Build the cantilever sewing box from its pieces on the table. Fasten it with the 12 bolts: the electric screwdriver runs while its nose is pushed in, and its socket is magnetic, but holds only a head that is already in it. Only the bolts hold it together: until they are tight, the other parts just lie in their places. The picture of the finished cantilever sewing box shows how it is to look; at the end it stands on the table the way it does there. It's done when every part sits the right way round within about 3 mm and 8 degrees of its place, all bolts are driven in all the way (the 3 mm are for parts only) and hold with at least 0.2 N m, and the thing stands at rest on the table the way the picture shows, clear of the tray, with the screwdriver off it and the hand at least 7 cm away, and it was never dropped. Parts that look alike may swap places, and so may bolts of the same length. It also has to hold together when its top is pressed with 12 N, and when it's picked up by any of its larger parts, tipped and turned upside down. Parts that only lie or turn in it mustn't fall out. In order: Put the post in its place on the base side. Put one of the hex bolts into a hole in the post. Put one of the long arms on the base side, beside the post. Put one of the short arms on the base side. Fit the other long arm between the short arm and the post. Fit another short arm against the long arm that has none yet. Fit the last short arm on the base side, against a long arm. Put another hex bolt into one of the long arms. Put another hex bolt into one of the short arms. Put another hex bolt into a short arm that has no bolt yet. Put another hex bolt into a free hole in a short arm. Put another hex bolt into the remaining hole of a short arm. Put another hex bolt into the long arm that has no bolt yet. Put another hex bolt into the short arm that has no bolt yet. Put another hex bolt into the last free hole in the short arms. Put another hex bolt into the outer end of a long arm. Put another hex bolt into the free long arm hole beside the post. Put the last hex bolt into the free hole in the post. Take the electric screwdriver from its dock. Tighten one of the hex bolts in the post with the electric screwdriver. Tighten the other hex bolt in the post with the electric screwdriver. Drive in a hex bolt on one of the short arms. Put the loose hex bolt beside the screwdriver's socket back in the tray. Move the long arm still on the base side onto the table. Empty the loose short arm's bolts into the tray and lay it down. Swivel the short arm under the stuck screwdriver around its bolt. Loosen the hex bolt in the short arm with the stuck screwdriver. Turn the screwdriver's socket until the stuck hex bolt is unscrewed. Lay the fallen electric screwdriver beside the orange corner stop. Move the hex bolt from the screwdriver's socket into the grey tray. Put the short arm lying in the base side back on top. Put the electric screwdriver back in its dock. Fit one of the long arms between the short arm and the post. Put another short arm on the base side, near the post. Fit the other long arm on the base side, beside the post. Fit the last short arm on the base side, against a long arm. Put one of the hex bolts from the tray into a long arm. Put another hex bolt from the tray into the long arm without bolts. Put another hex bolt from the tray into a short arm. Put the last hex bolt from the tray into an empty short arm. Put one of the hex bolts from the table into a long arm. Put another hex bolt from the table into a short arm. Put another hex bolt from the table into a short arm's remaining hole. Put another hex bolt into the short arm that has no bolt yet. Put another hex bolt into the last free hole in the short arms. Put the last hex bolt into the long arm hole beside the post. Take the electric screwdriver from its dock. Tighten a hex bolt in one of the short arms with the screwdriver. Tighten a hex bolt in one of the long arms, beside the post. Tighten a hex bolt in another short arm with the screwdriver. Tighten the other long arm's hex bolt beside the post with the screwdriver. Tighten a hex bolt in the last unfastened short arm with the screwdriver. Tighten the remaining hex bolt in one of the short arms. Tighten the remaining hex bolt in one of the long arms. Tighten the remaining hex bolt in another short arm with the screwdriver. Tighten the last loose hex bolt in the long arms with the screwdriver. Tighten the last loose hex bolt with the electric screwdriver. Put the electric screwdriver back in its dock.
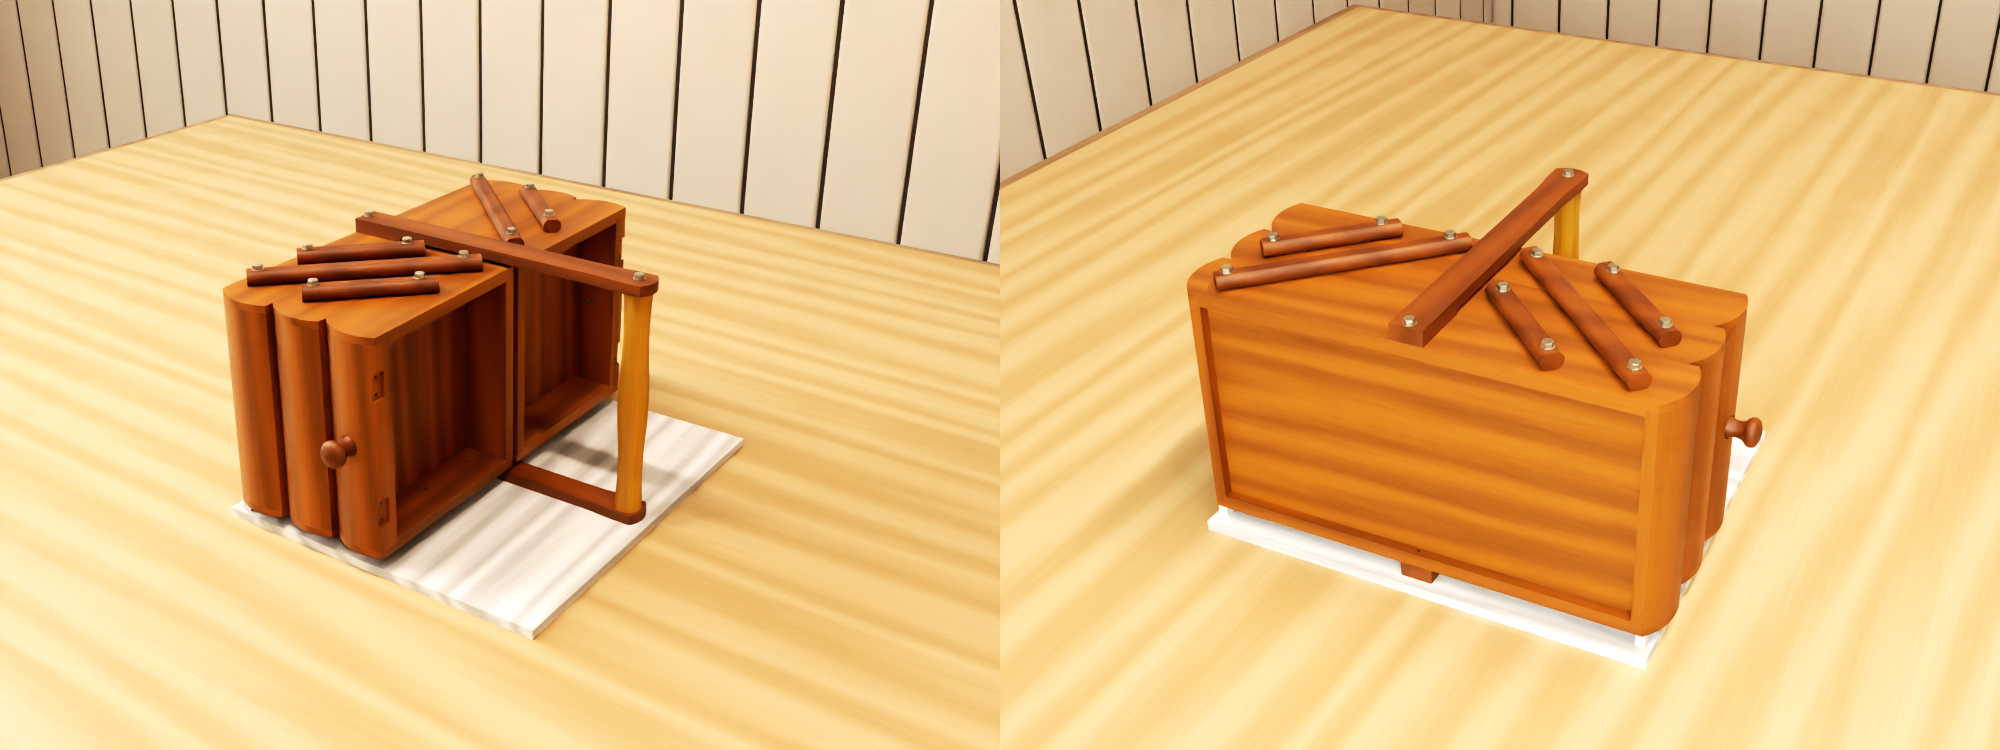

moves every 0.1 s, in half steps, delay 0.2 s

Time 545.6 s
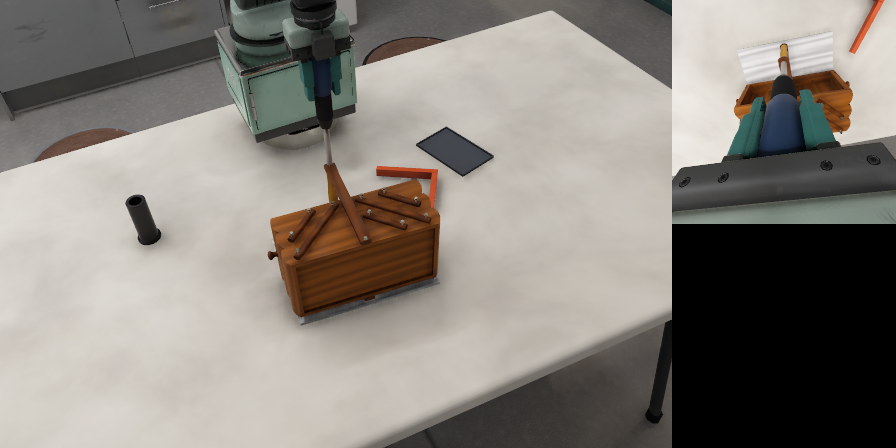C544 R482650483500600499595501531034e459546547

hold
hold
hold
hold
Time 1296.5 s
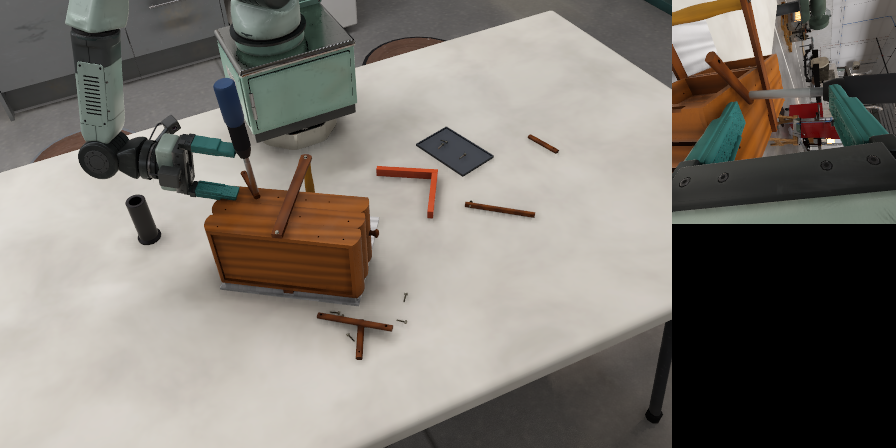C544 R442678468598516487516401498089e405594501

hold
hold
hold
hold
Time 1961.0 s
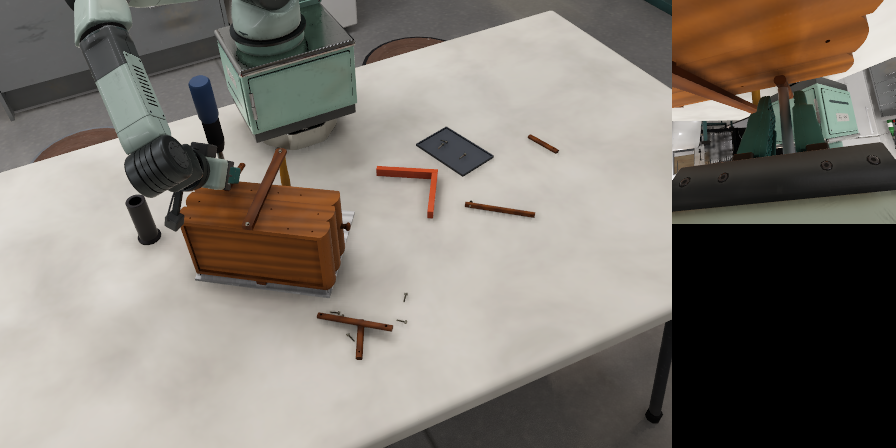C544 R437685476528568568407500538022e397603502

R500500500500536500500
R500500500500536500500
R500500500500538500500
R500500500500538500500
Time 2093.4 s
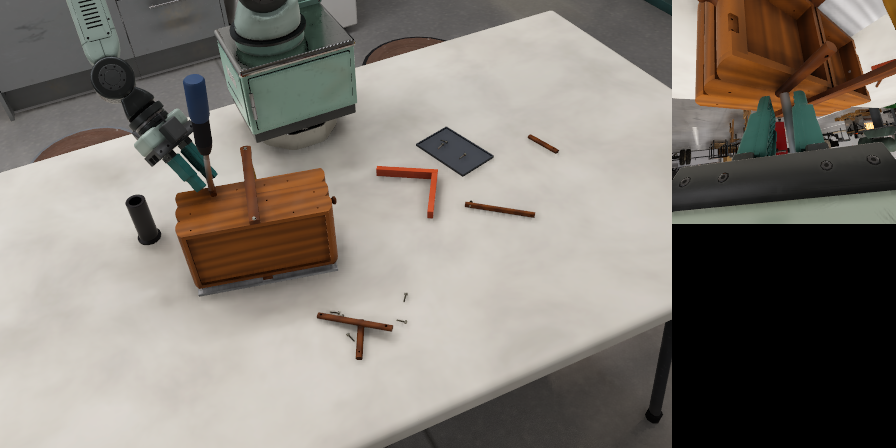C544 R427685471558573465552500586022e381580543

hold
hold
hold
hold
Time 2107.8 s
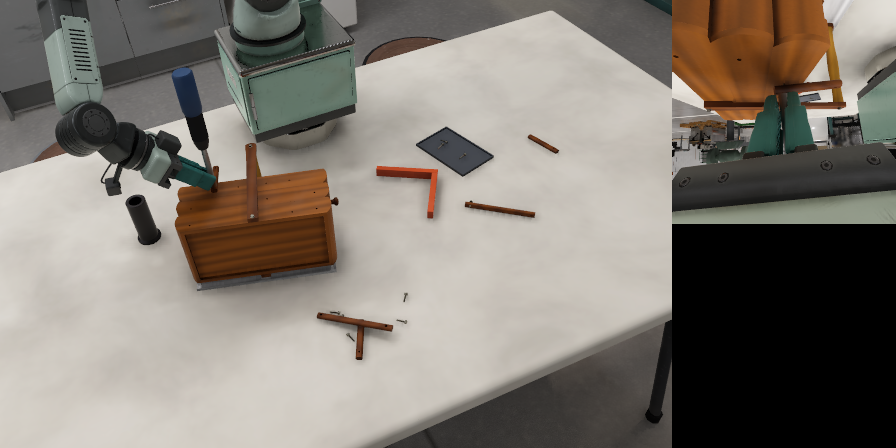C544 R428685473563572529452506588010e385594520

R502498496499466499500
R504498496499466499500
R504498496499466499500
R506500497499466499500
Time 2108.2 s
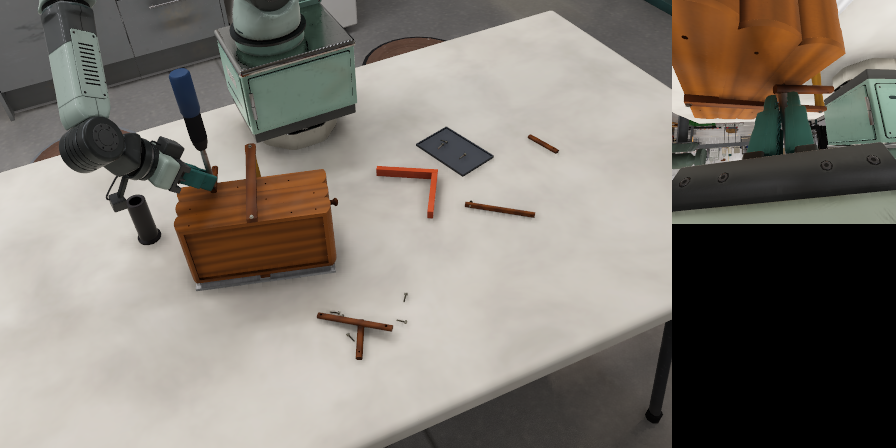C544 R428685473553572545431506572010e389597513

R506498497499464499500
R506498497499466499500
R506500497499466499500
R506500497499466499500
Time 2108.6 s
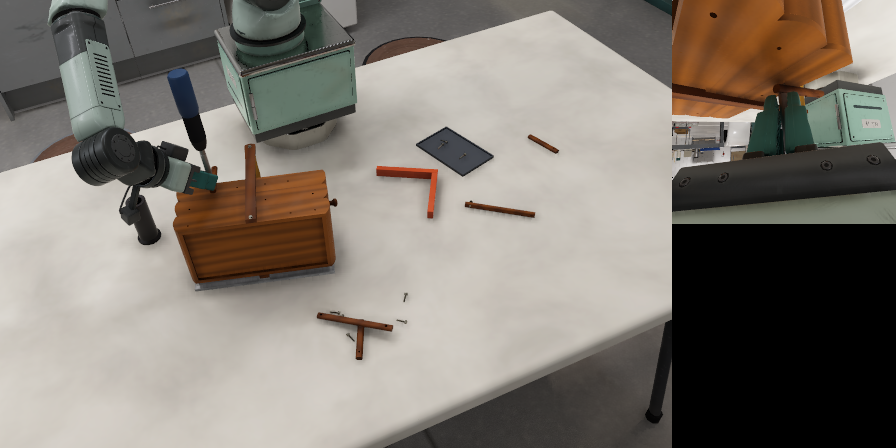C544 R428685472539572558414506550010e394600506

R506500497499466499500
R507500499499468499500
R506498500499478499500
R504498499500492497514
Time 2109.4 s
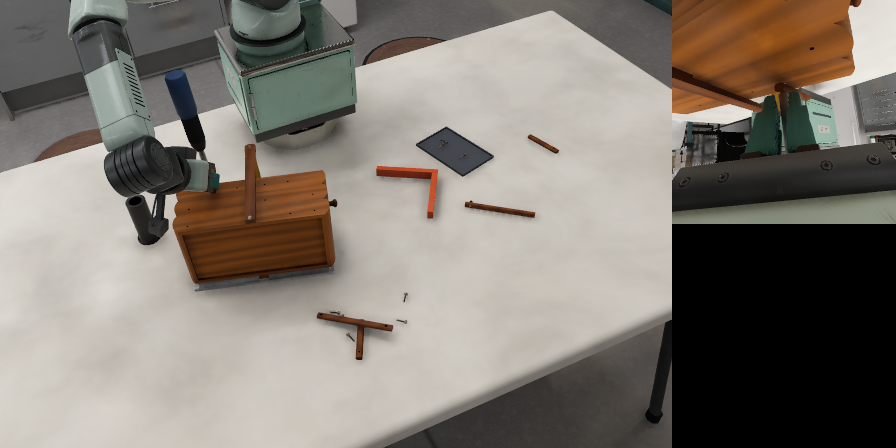C544 R429685472520572567403507522022e400601501

R499500499501512507500
R497500497501526513500
R499500499501532510500
R499500499501534504500
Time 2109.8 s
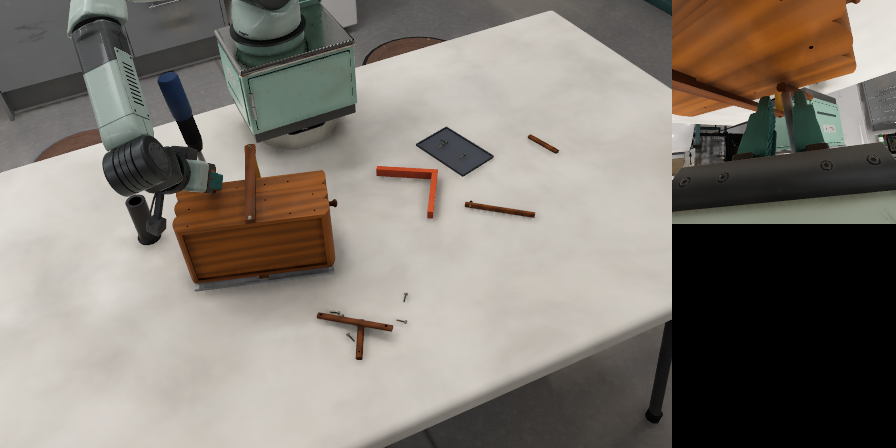C544 R429685472523573565405502532022e399600502

R497500500501534501500
R499500501500532500500
R500500500500532500500
R500500500500532500500
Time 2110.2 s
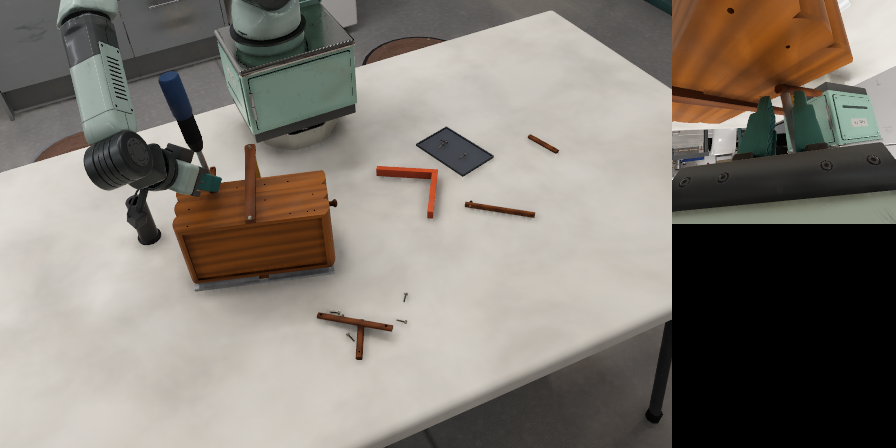C544 R429685472537573558416500554022e395598506

R499500501500532500500
R499498501500534500500
R500498500499534499500
R500500500499532499500
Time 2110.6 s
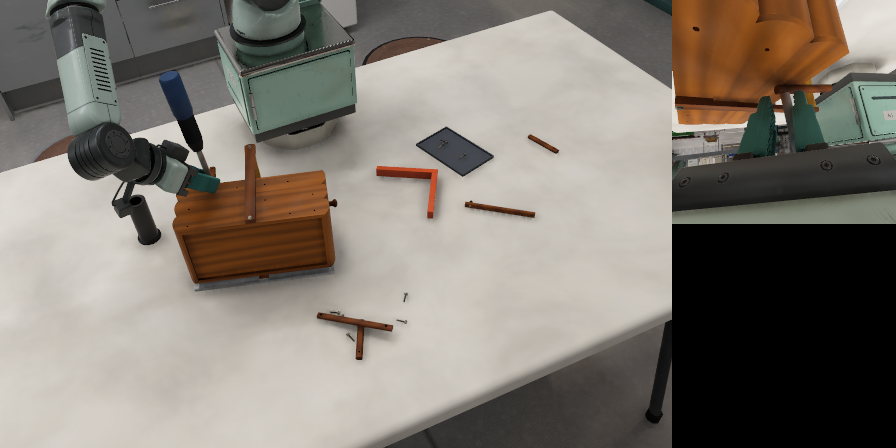C544 R428685472550573547432500574022e391596511

R499500501500532500500
R499500501500534500500
R499500501500534500500
R499500501500532500500
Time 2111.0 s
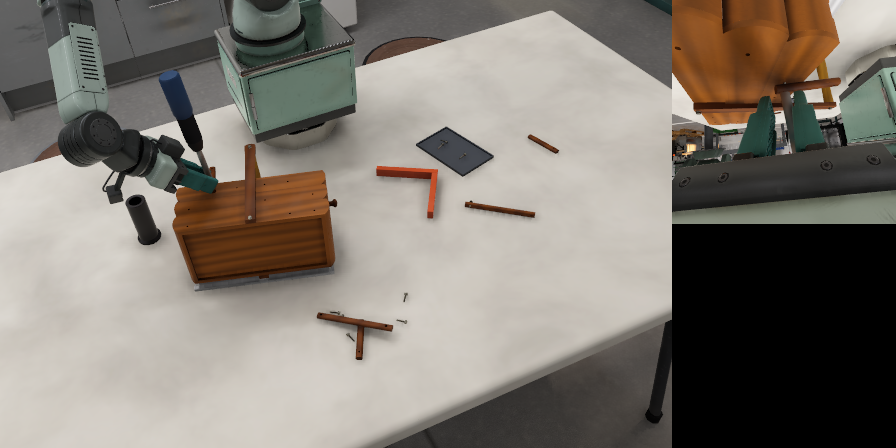C544 R428685472561573532453500588022e387593518

R499500501500532500500
R500500500500532500500
R501500501500532500500
R500498503500532500500
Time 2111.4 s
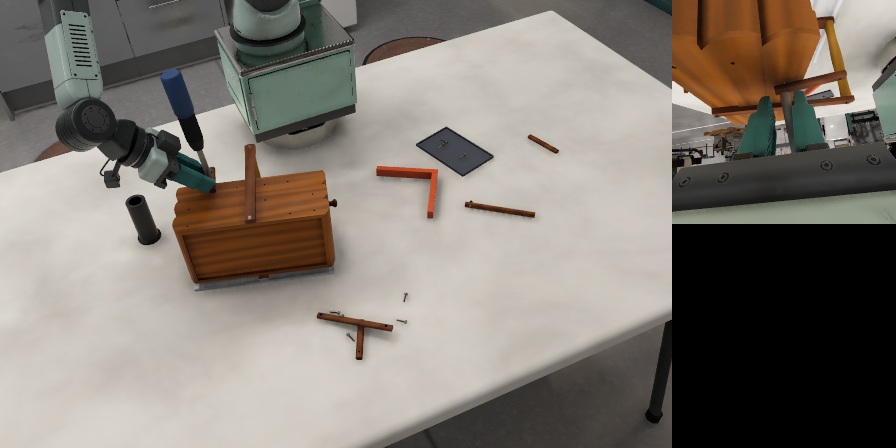C544 R428685472567573517476500597022e385590524

R499498501500534500500
R500500500500532500500
R500500500500532500500
R500500500500534500500
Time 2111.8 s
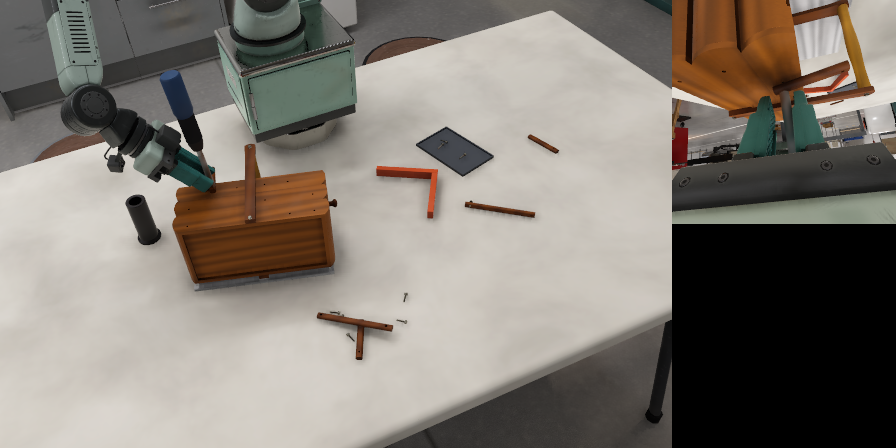C544 R428685472569573500501500600022e383586531

R501500501500532500500
R500500503500532500500
R499500501499532501500
R500500500500532500500
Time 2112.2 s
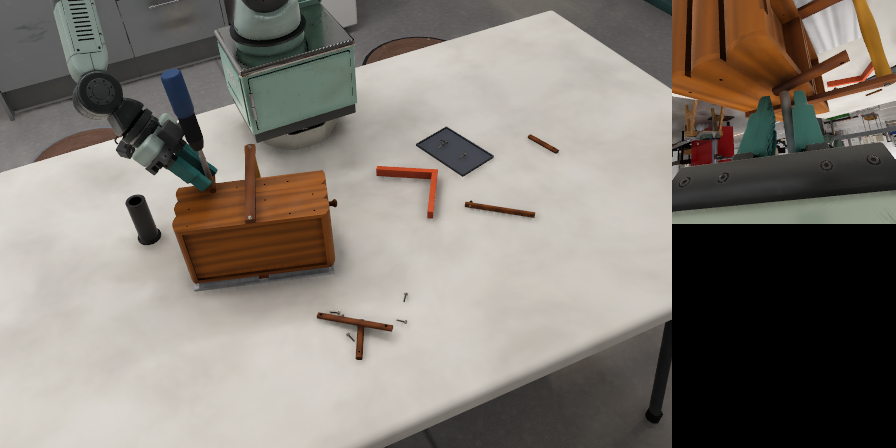C544 R428685473566573483526500597022e382583538

R501500501500532500500
R500500503500532500500
R499498501500522500500
hold
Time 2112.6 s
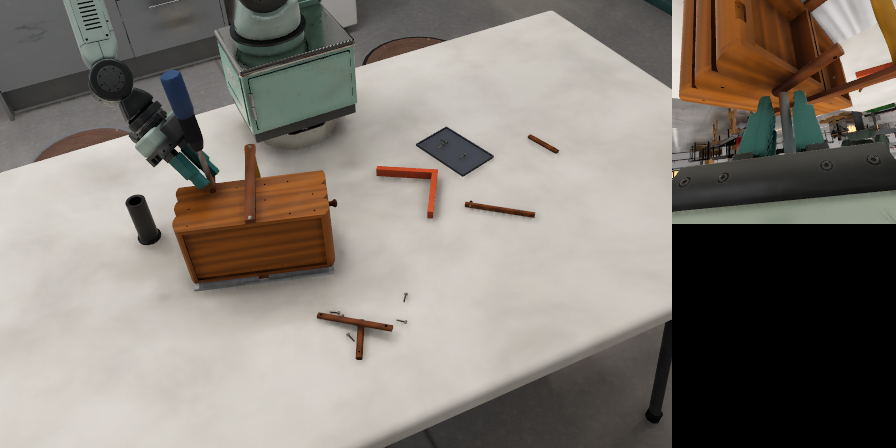C544 R428685473560573467549500587022e380581544

R500500500
hold
hold
hold
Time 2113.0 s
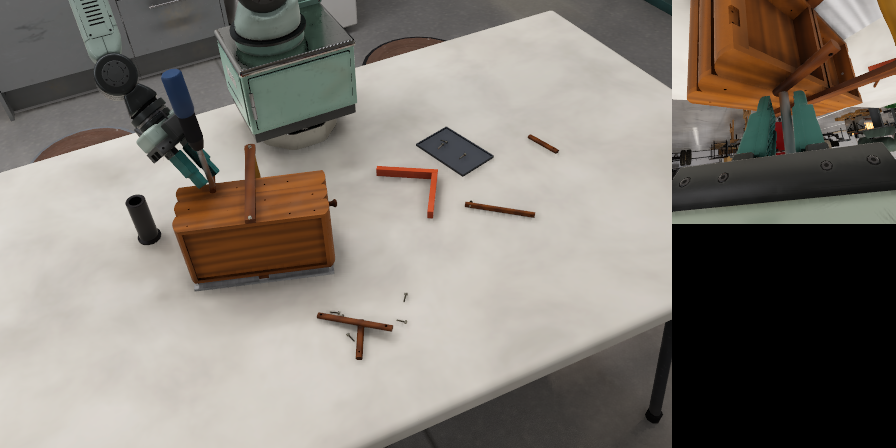C544 R428685473558573465552500586022e380581545

hold
hold
hold
hold
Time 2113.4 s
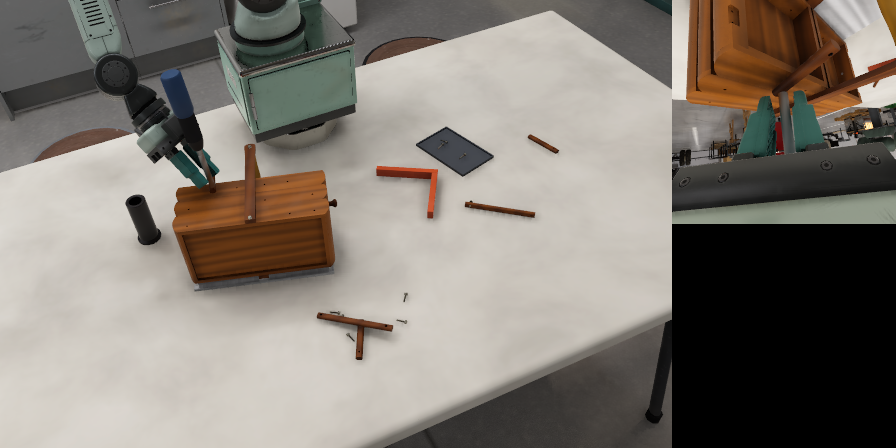C544 R428685473559573465552500586022e380581545

hold
hold
hold
hold
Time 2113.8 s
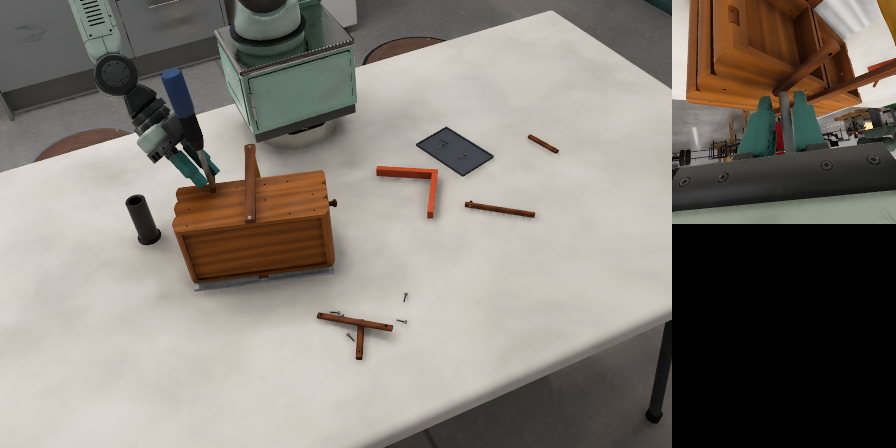C544 R428685473559573465552500586022e380581545

hold
hold
hold
hold
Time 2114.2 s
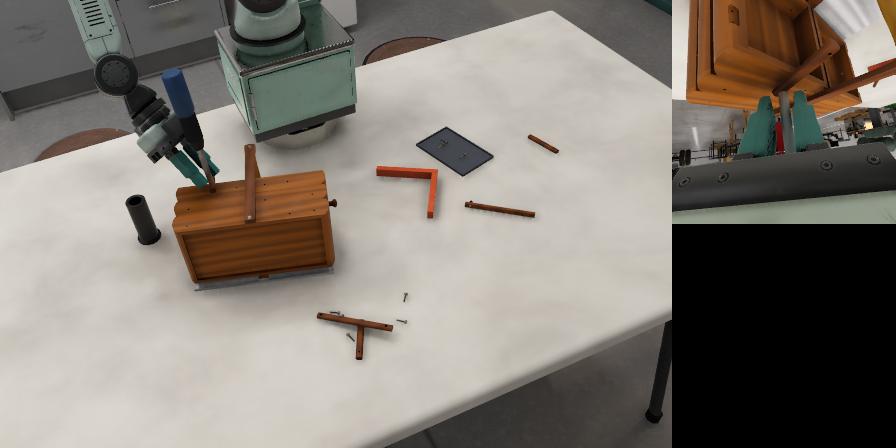C544 R428685473559573465552500586022e380581545

hold
hold
hold
hold
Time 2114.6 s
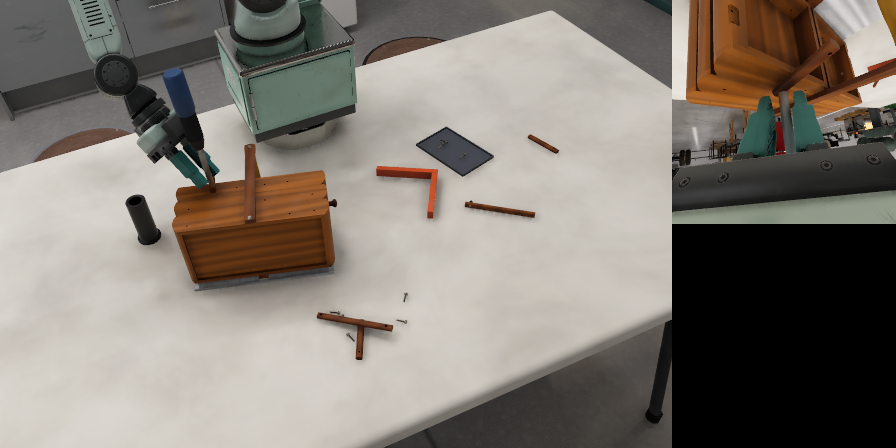C544 R428685473559573465552500586022e380581545

hold
hold
hold
hold
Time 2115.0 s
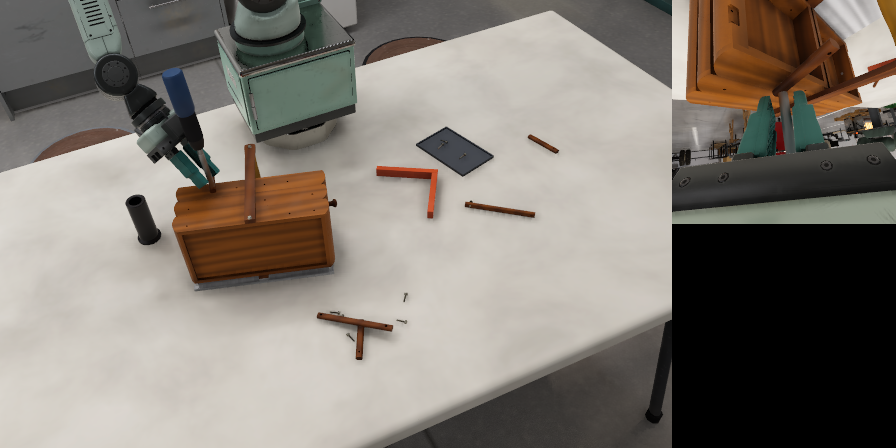C544 R428685473559573465552500586022e380581545

hold
hold
hold
hold
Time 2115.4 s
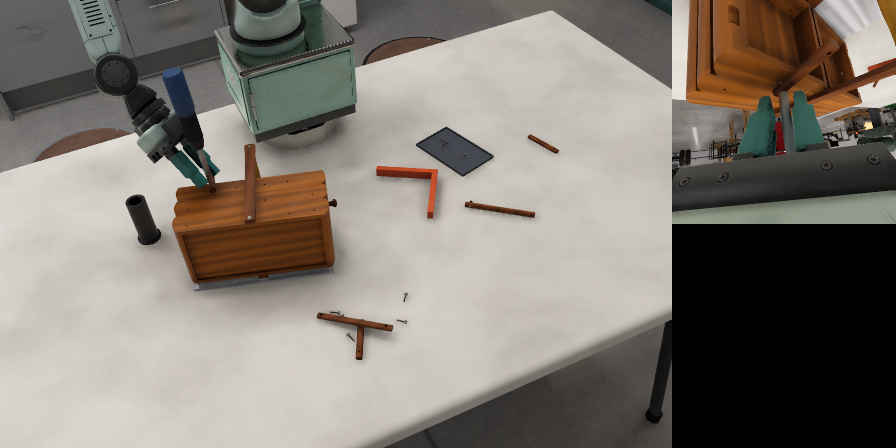C544 R428685473559573465552500586022e380581545

hold
hold
hold
hold
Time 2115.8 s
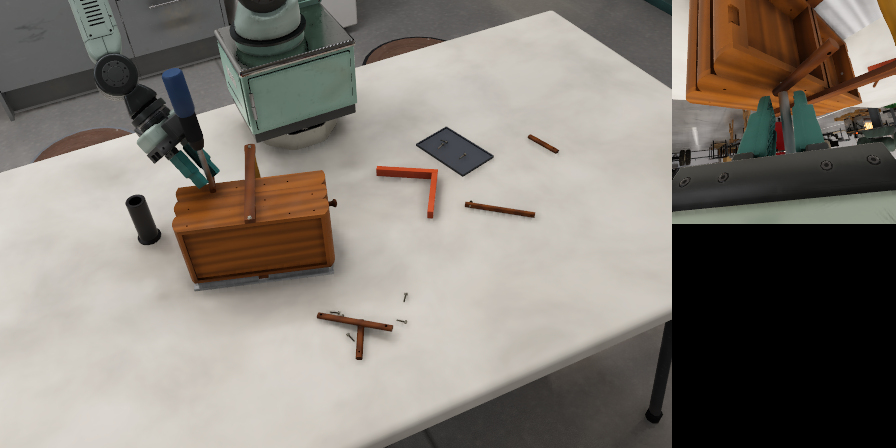C544 R428685473559573465552500586022e380581545

hold
hold
R499500501496500496500
R497500503492500488478
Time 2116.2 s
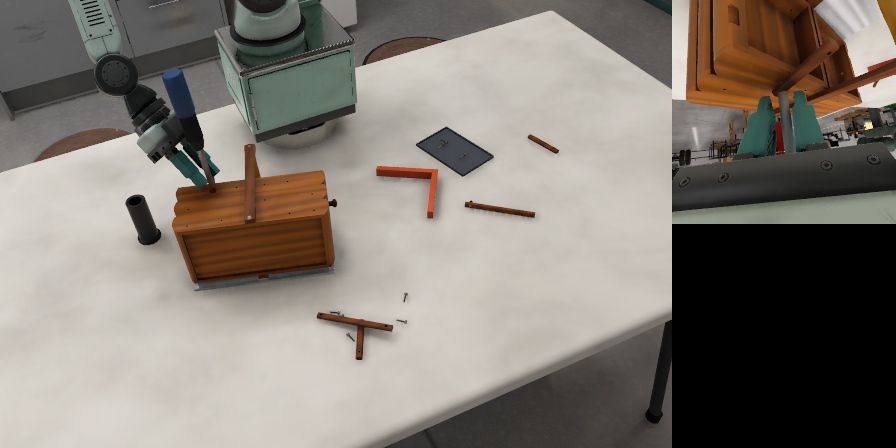C544 R428685473559573465552500586022e380581545

R498500504493500490500
hold
R500500500
hold
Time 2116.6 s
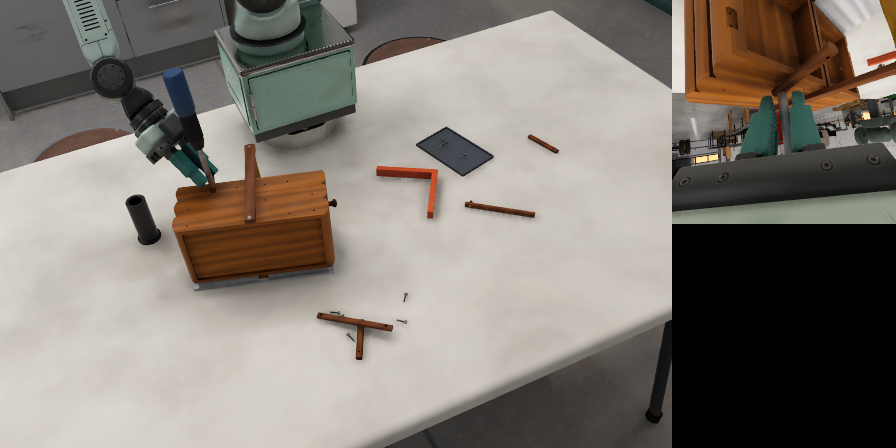C544 R428685473563568462552501586010e376585549

hold
hold
R499500501500490500500
R499500501501476499500
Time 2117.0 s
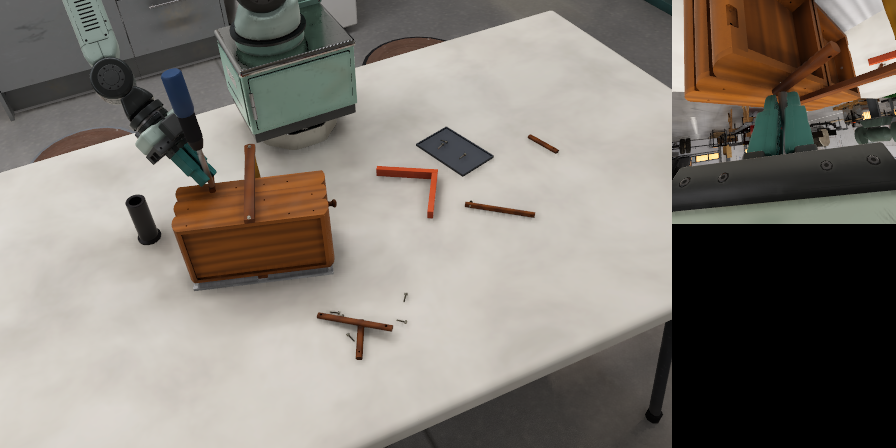C544 R428685473563568462552501586010e376586549

R499500501501466501500
R499500499501464501500
R499500499501464501500
R497500500501466501500
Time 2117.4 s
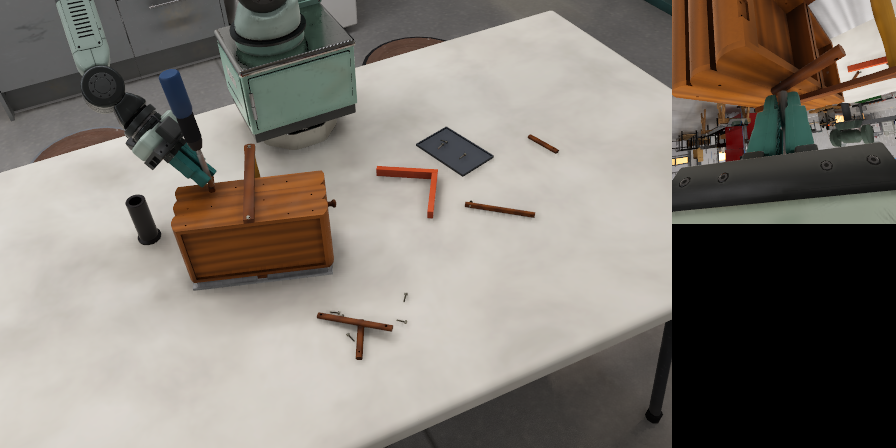C544 R428685473570567477531500595010e377587543

R499502499499466501500
R499502499499466501500
R497502497500466503500
R497500497500466503500
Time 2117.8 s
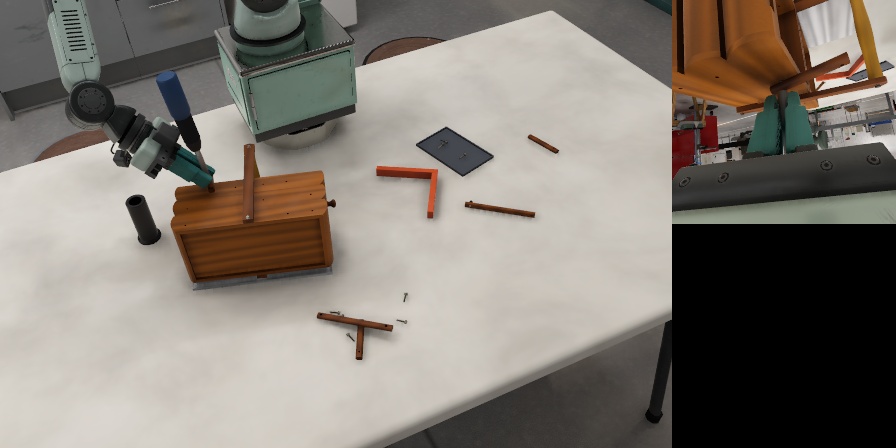C544 R428685473574567497504500600010e378590535

R497500497499466501500
R499500496497468500500
R499500496499466501500
R499500496499466501500
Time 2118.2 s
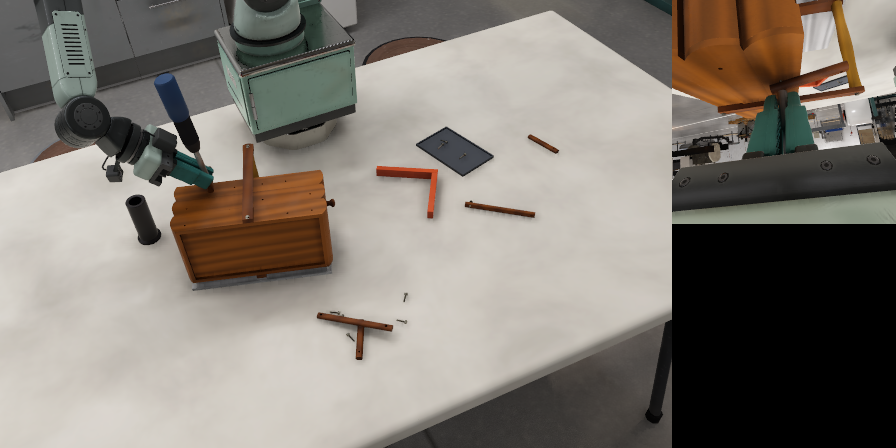C544 R428685474572567516478500598010e381593526

R500500494497466500500
R500500494497466500500
R502500493497466500500
R502500493497466500500
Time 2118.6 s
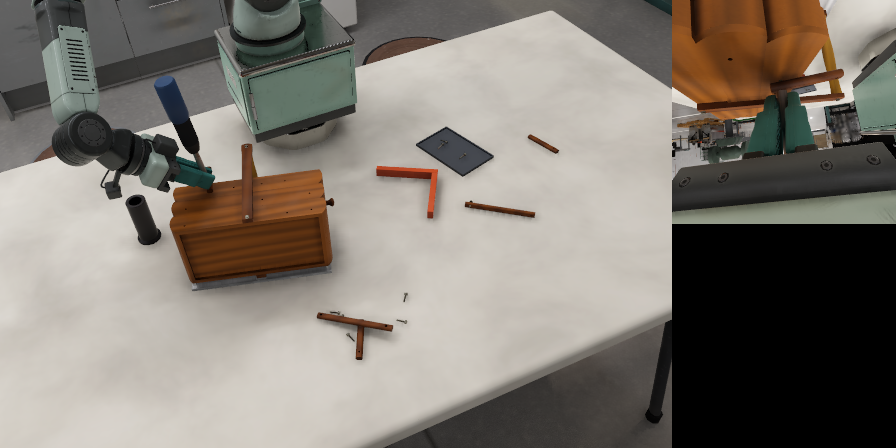C544 R428685474565567536452499588010e384597518

R503500494496466498500
R503500494496466498500
R503500494497468500500
R504500493497466500500
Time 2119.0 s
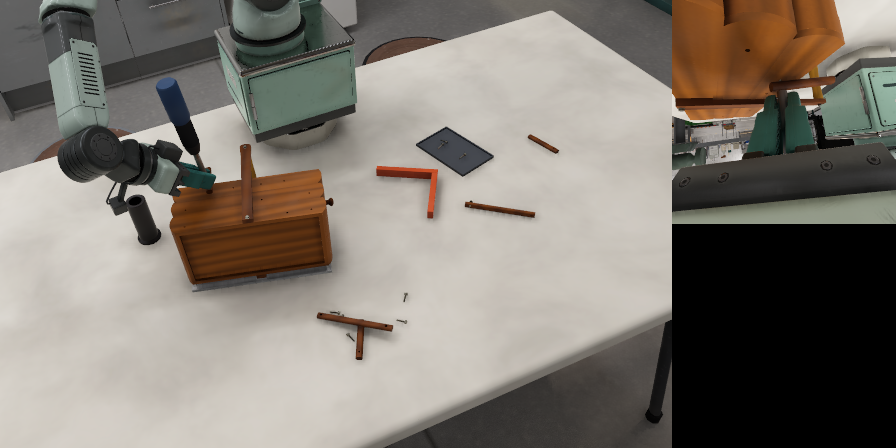C544 R428685474553567552431500572010e389601511

R504500493496466498500
R506500495496466498500
R506500495496466498500
R506500495497466497500
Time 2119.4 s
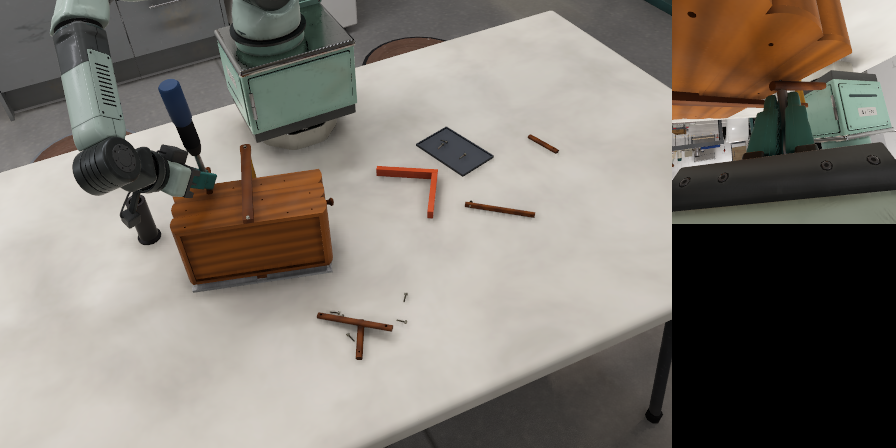C544 R428685474538567564414499551010e394603505

R506500495497466497500
R507500493497466497500
R507502496497476497500
R507502496497490497514
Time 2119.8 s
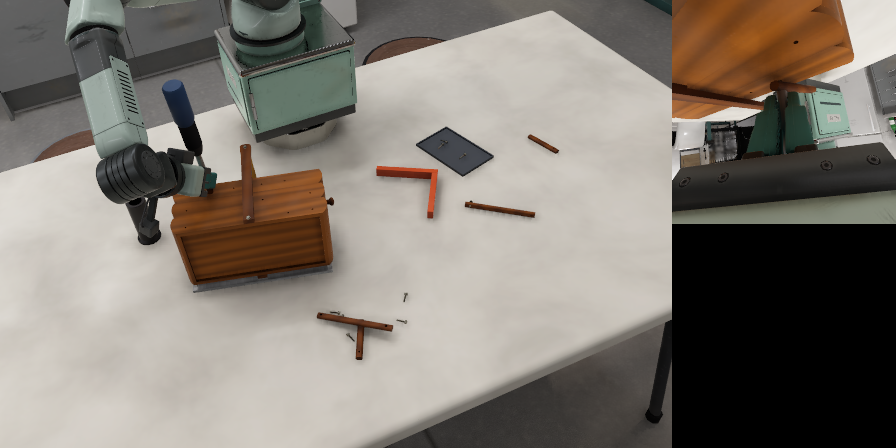C544 R427685473519567571404499527010e400604500

R509500495497498497512
R507500493
hold
hold
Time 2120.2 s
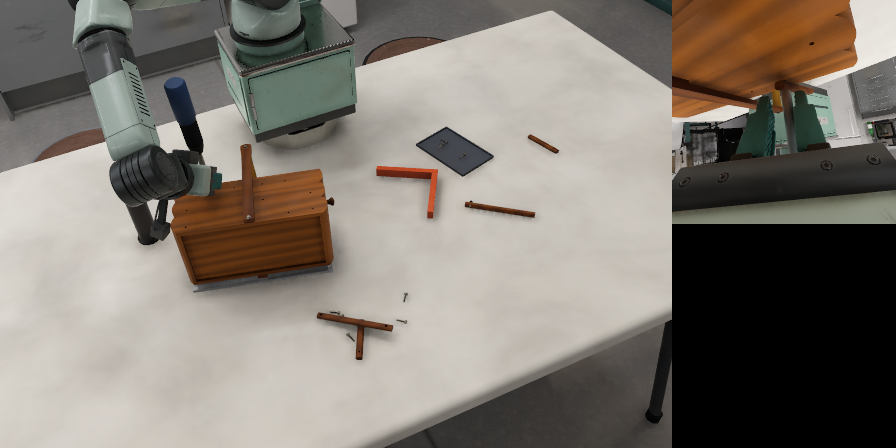C544 R428685473517567572402500522022e401604499

R500500500493510501500
R499500499487524504500
R497500497489532505500
R499500499494534503500
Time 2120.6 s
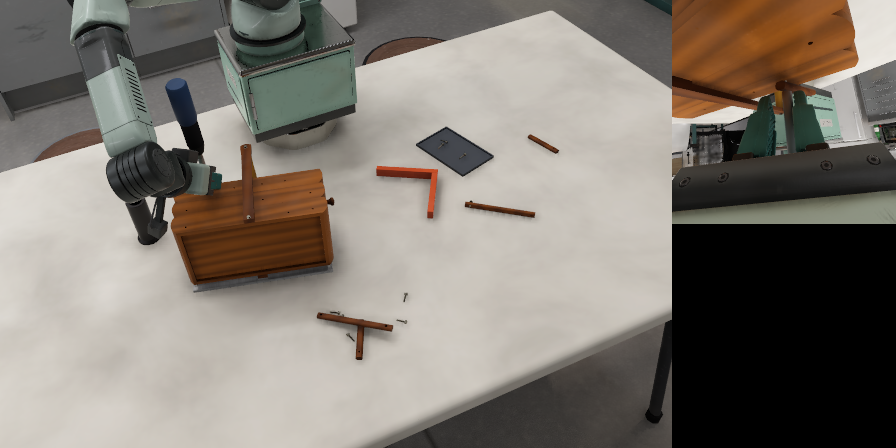C544 R428685473522571567405500531022e399602501

R500500500499534501500
R499500499500534500500
R499500499500532500500
R499500501500532500500
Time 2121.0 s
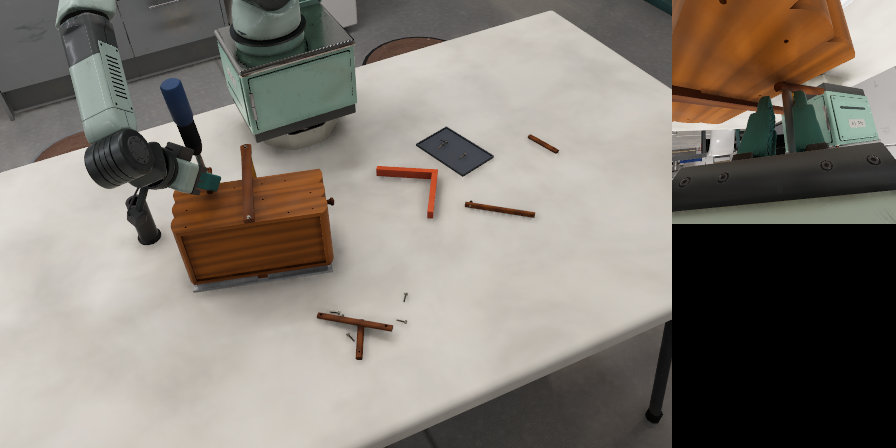C544 R428685472537573558416500554022e394599507

R499500501499534499500
R499500501499534499500
R500500500500532500500
R500498500500532500500
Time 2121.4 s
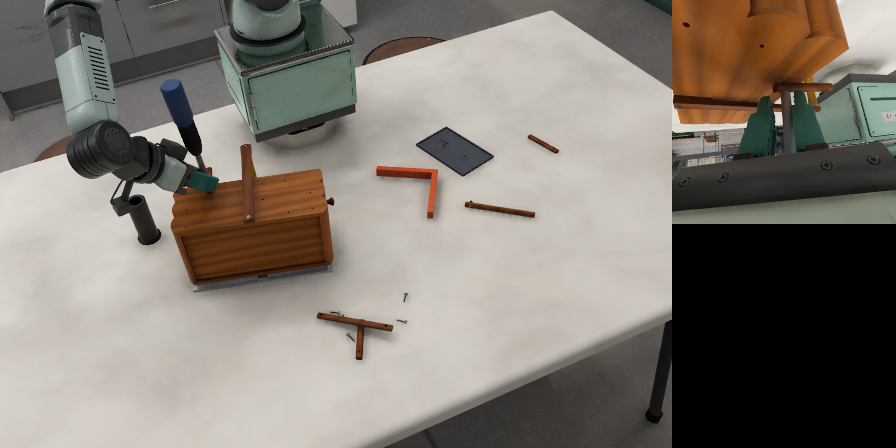C544 R428685473550573546432501573022e389597512

R499498501500532500500
R499500501500532500500
R499500501500532500500
R499500501500534500500
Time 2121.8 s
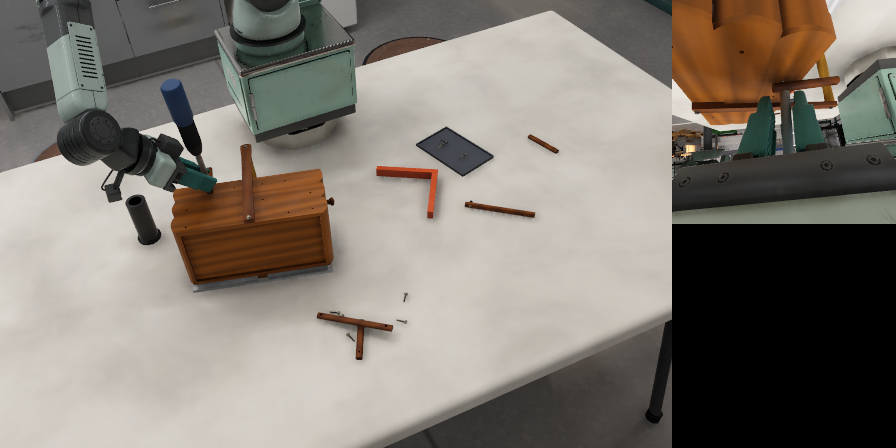C544 R428685473560573533452500587022e386594519

R500500500500534500500
R500500500500534500500
R499500501500532500500
R500500503499532499500
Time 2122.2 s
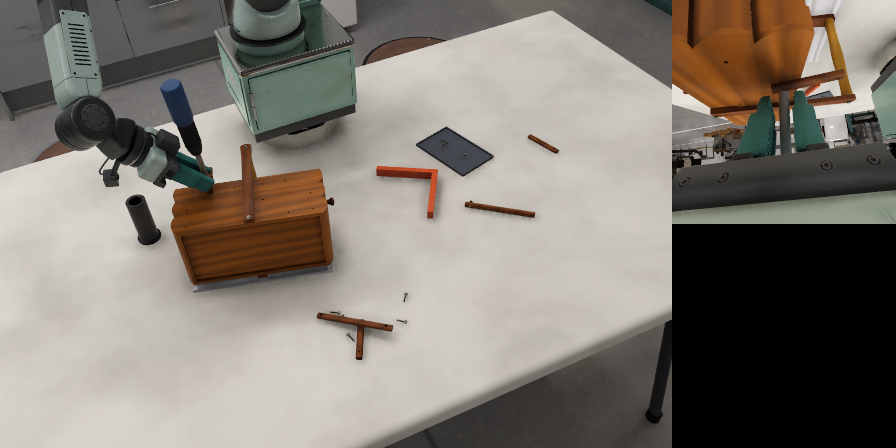C544 R428685473566573517476500597022e383590525

R501500501499532499500
R500500500500532500500
R499500501500534500500
R500498503500534500500
